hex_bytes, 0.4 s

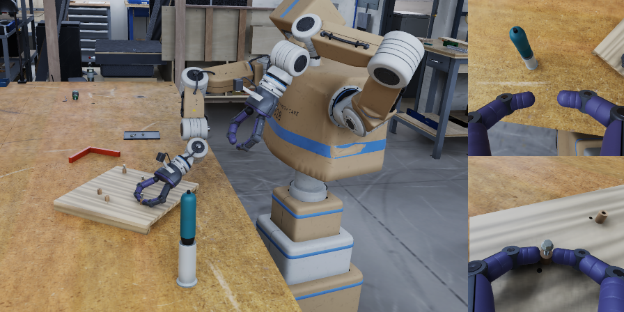R -238 644 1292, -63 49 -60, -69 -1 72, 10, tips 0 -13 130, 0 13 129. L 20 383 1074, -49 85 -21, -39 0 92, 23, tips 0 20 130, 0 -19 131. Base. Camera 1440, 2 35 94, 100 -5 0

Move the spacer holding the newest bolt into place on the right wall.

87E8037B7800800800FFF8008008008007F2801800800800800800800D22800800800800800800800800800
